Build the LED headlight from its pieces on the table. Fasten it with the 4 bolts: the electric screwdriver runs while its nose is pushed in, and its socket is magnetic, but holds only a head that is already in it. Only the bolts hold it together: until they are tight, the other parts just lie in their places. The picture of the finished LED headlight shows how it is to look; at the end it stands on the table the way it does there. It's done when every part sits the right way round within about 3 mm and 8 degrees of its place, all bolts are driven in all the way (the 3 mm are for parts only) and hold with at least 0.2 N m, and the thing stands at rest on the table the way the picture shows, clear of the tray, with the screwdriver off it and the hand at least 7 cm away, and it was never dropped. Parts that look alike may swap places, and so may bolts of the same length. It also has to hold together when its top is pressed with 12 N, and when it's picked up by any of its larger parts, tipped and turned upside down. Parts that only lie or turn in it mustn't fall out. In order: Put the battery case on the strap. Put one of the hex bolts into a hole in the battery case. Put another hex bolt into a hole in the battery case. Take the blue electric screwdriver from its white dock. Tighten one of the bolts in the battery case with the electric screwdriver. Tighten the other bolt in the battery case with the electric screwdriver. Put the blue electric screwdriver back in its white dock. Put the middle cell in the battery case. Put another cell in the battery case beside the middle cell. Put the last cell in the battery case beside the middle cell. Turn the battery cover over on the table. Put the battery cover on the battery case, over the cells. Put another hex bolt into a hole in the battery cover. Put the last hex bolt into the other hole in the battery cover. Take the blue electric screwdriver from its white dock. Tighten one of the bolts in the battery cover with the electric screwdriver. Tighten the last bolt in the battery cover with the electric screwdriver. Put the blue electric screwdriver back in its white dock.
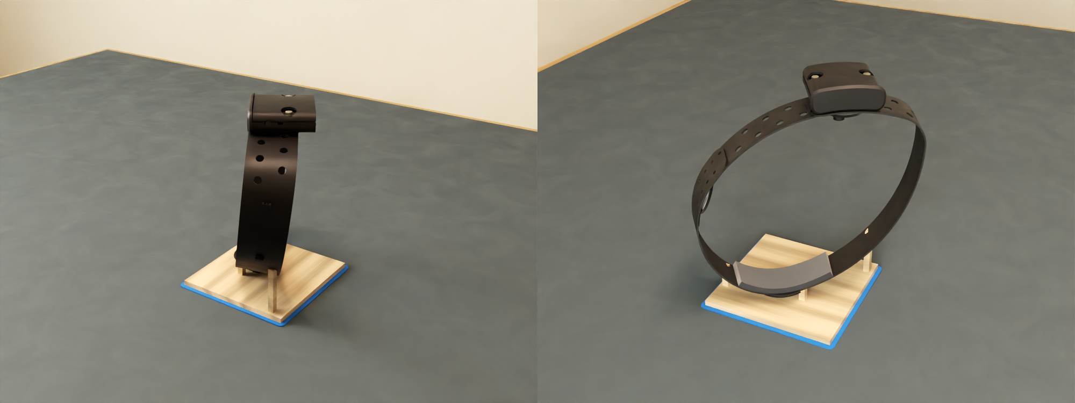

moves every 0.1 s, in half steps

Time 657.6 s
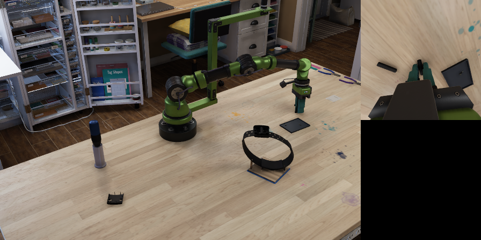C531 R634747674502599489519489402015e563674650

hold
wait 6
R500500500500500500493
hold
hold
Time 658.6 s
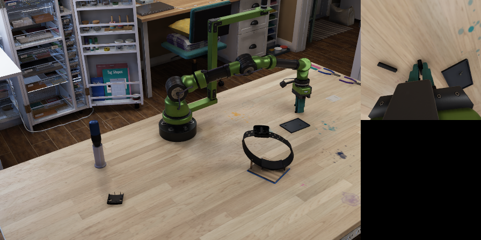C531 R634747674502599489519489402010e562674651

hold
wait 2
R500494500
R500486500
R500478500
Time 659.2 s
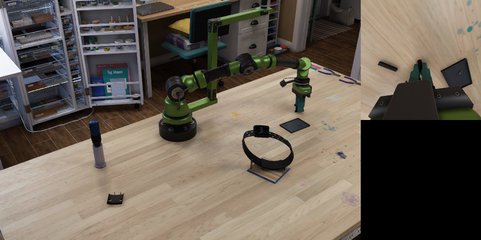C531 R634745674502599489519489402009e562673651

R500476500e499494494
R500482500
hold
hold
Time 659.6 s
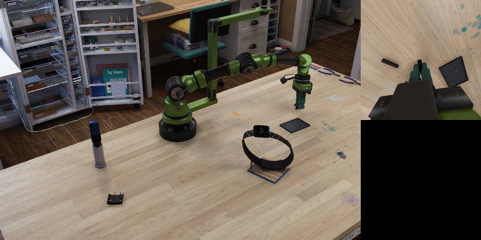C531 R634742674502599489519489402009e562672650

hold
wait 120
R499498498
R496490487498498501500
R491480471499494503500e498478468
